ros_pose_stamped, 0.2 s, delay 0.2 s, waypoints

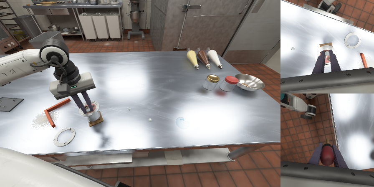R 384 -368 263, 0 1 -100, 100 2 0, 36. L 351 339 108, 0 1 -100, -73 68 0, 17. Base. Head 18 45. Camera 148 25 498, 67 22 -71, 31 -95 0
right_pose: {position: {x: 0.3836, y: -0.3683, z: 0.2633}, orientation: {x: -0.702, y: -0.713, z: -0.001, w: 0.003}}
right_gripper: {position: 0.0356}
left_pose: {position: {x: 0.3505, y: 0.3386, z: 0.1084}, orientation: {x: -0.400, y: 0.917, z: 0.002, w: 0.002}}
left_gripper: {position: 0.0170}
base: {forward: 0.0000, left: 0.0000, turn_left: 0.000}
head: {pan: 0.315, tilt: 0.786}

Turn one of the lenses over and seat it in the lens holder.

right_pose: {position: {x: 0.3834, y: -0.3682, z: 0.2644}, orientation: {x: -0.699, y: -0.715, z: -0.003, w: 0.000}}
right_gripper: {position: 0.0257}
left_pose: {position: {x: 0.3505, y: 0.3382, z: 0.1084}, orientation: {x: -0.404, y: 0.915, z: 0.002, w: 0.002}}
left_gripper: {position: 0.0230}
